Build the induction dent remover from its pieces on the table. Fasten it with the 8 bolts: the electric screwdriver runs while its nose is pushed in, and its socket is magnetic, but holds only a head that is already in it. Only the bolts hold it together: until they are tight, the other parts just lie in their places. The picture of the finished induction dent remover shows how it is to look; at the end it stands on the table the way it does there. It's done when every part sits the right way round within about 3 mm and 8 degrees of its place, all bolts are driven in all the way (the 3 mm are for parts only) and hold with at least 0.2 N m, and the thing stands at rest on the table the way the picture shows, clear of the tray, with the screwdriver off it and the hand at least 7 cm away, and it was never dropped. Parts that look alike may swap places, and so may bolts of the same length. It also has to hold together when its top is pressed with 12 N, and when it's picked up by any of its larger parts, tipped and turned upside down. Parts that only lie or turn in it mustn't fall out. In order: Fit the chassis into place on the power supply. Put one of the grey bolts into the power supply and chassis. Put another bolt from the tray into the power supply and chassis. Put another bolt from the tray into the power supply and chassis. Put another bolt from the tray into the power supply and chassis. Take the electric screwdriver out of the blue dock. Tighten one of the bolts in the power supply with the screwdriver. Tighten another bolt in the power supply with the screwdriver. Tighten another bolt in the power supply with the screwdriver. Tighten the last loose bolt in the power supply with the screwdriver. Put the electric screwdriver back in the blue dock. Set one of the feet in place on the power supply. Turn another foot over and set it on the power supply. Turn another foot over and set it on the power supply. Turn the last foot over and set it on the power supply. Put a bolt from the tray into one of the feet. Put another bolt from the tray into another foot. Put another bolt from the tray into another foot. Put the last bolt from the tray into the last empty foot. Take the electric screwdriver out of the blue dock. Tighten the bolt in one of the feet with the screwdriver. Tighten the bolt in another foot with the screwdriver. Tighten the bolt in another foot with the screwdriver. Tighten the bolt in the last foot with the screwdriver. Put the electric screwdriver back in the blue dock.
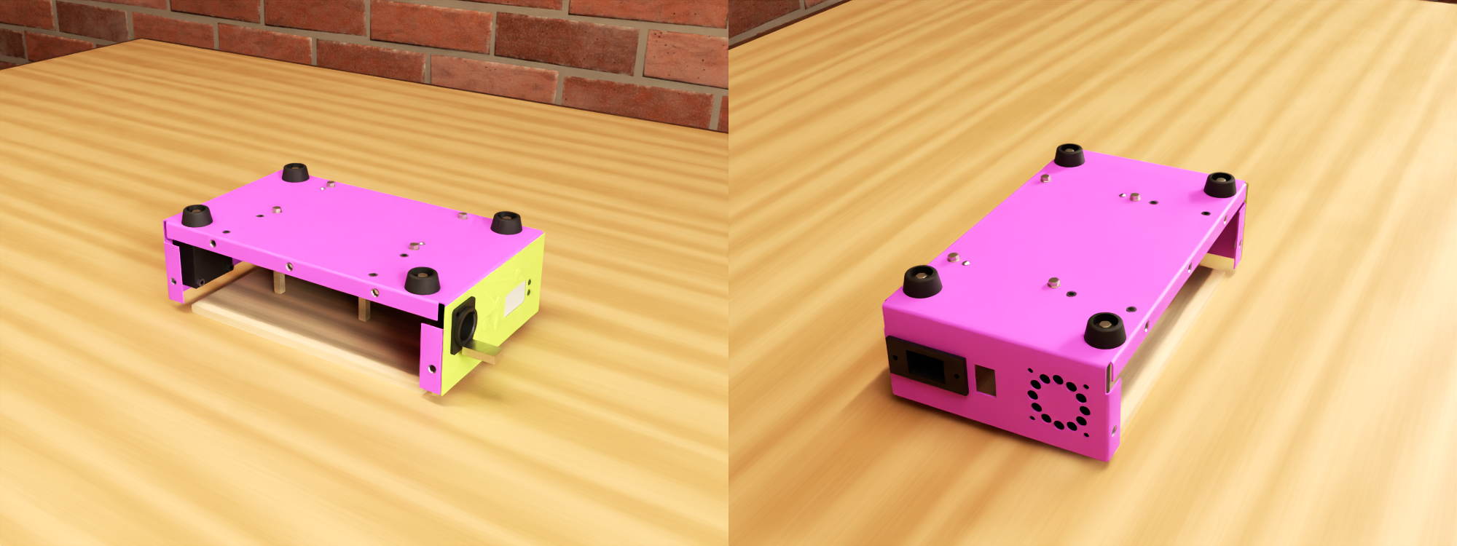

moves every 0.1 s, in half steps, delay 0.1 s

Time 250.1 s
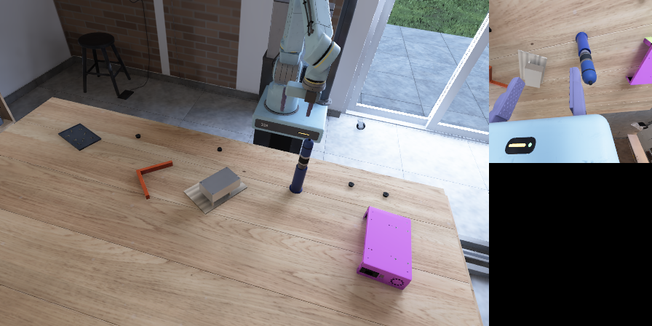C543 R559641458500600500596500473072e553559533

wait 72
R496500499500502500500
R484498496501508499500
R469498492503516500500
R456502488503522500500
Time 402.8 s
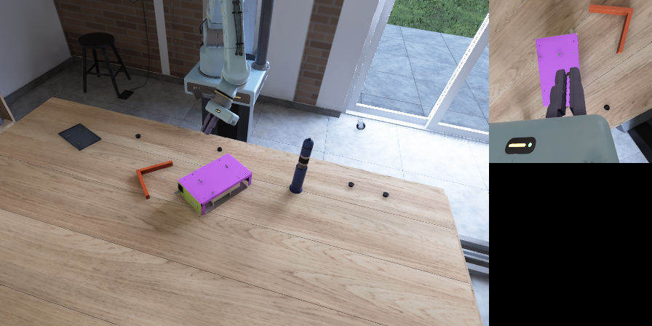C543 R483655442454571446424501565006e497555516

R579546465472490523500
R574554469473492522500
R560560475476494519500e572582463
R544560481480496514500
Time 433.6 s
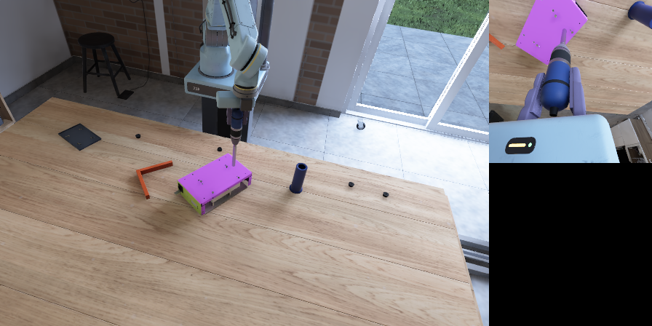C543 R505637440499600500600501508034e487554513

R482506516500514500500
R489506509501508501500
R494502503
hold
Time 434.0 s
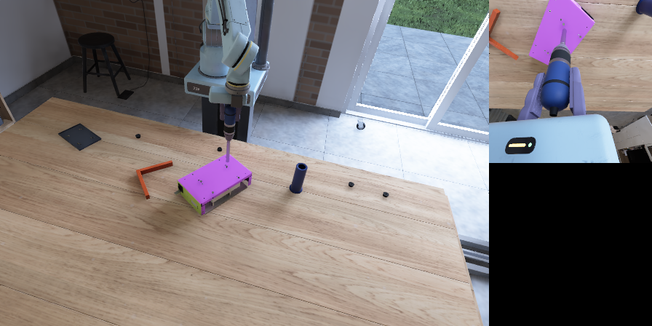C543 R502639443499600500600501499034e486553515

hold
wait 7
R500502503
R501504504
R501506504
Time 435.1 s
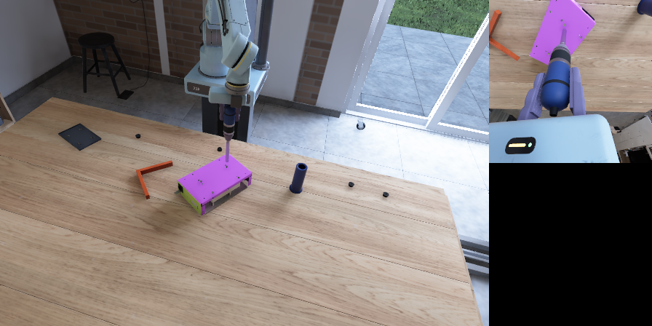C543 R502639443499600500600501499034e486553515

R500508506
R499508504
R500508503
R500508503
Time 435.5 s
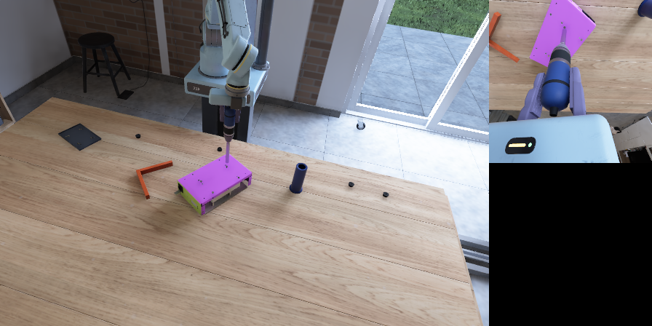C543 R502641444499600500600501499034e486553515

R500508503
R499508501
R500510500
R500508500
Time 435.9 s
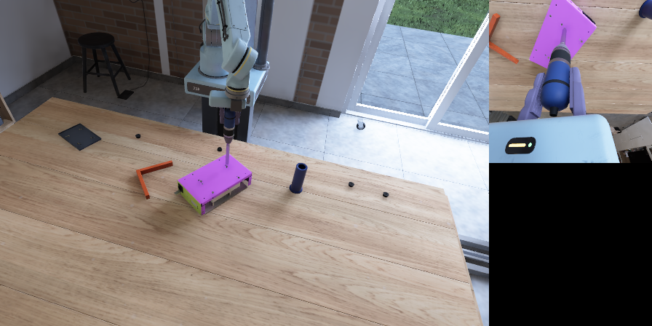C543 R502643444499600500600501499034e486554514

R500508500
R500508500
R500508500
R500504500
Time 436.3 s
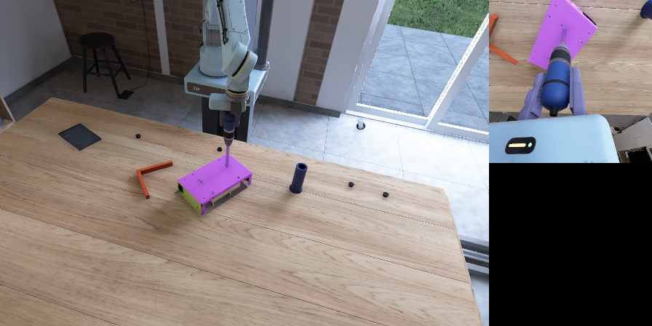C543 R502646444499600500600501499034e486554513

R500506500
R500508500
R500508500
R500510500
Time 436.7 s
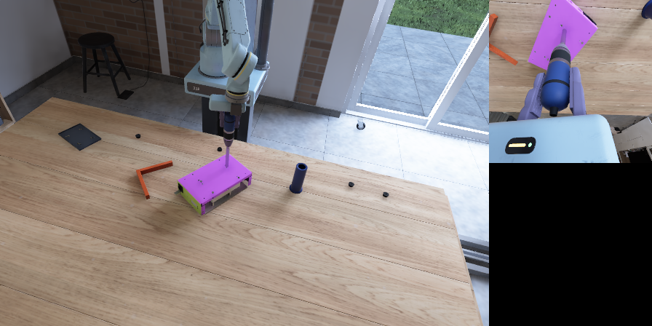C543 R502646444499600500600501499034e487555513

R501510499
R500508500
R500508500
R500508500
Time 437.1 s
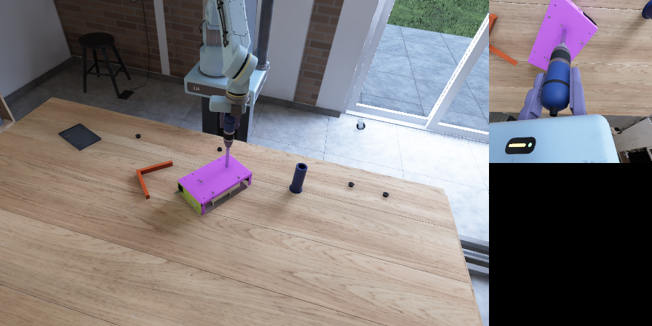C543 R502647444499600500600501499034e487555513

R500508500
hold
hold
R499508499
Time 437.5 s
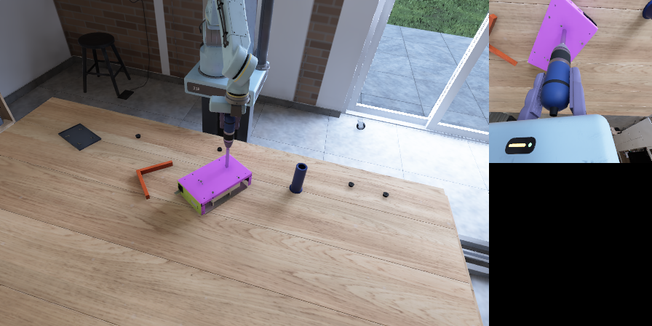C543 R502647444499600500600501499034e487555512

hold
R500508500
hold
R500508500
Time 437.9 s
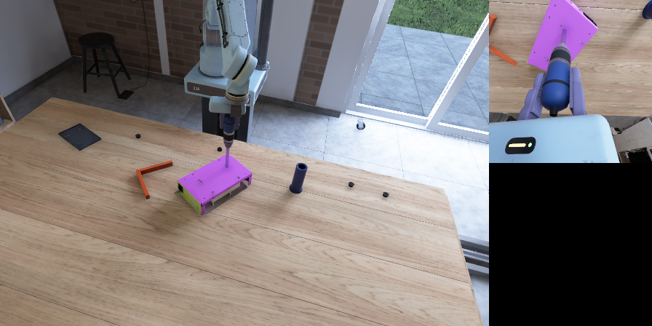C543 R502648444499600500600501499034e487555512

R500508500
hold
hold
hold
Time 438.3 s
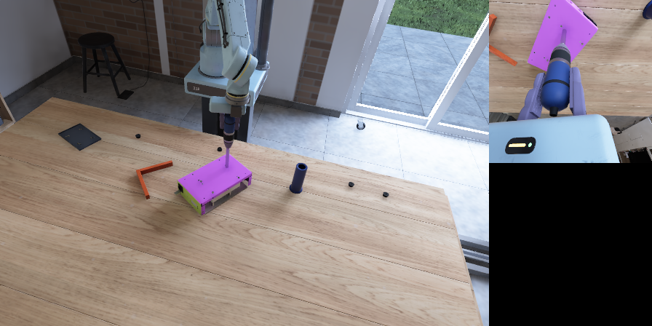C543 R502648444499600500600501499034e487555512

R500508500
hold
hold
R500508500
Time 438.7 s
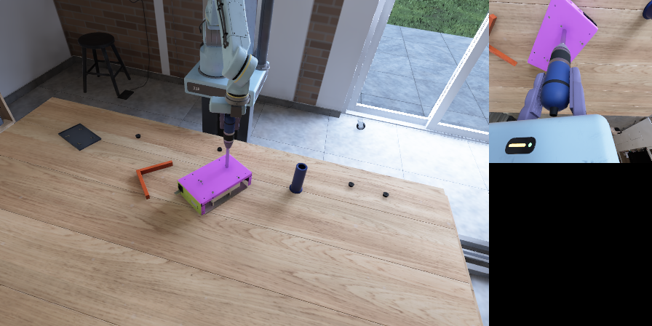C543 R502648444499600500600501499034e487555512

hold
R500508500
hold
R500508500
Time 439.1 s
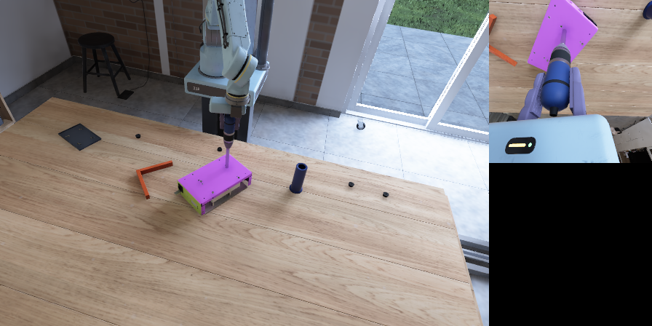C543 R502648444499600500600501499034e487556512

hold
R500510500
hold
hold
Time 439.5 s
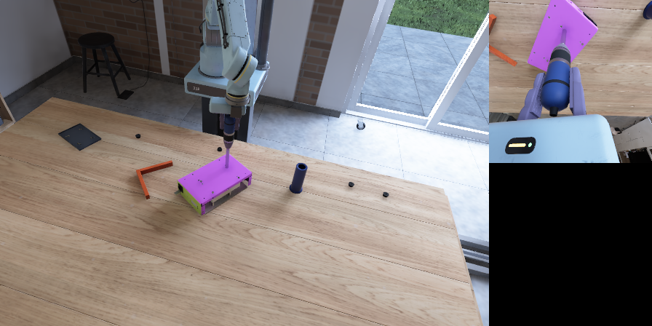C543 R502648444499600500600501499034e487556512

hold
hold
hold
R500508500
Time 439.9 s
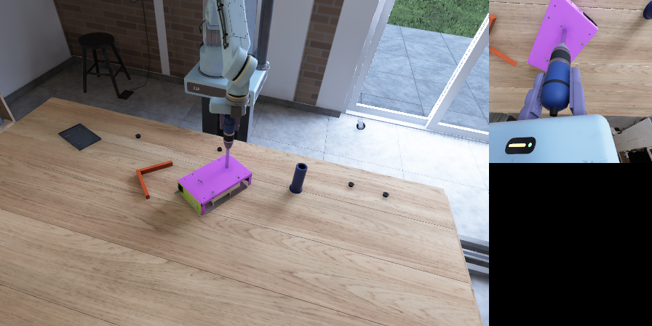C543 R502648444499600500600501499034e487556512

hold
hold
R500508500
hold
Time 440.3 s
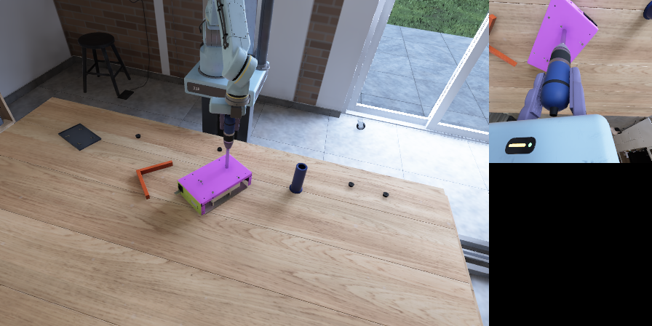C543 R502648444499600500600501500034e487556512

hold
hold
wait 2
R500506500
R500498500
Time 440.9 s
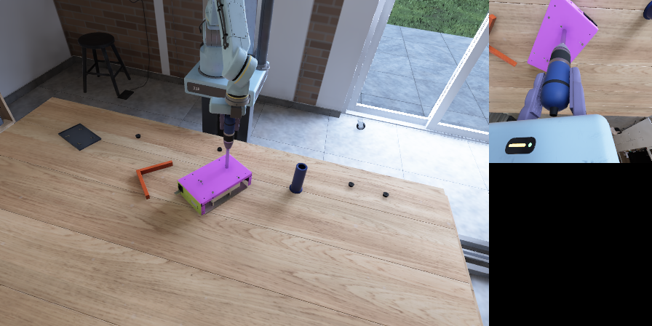C543 R502648444499600500600501499034e487556512

R500490500
R500482500
R499470499
R491460492
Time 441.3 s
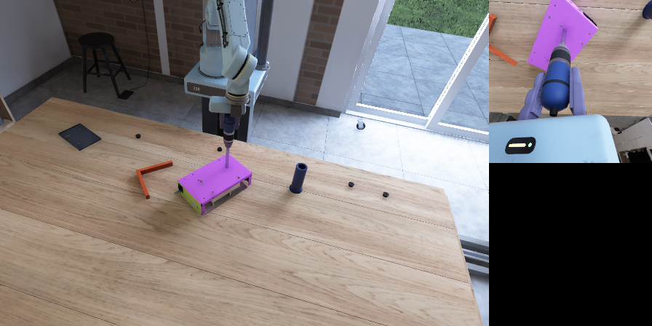C543 R502646444499600500600501499034e486554513

R480466483
R468474472
R460480464
R454486456
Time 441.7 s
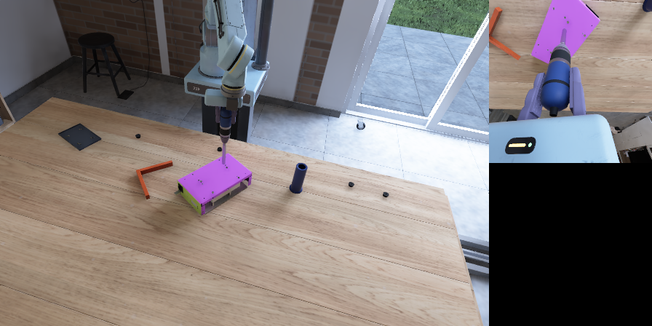C543 R498640440499600500600501499034e484554513

R451490453
R455492457
R458496463
R465500467
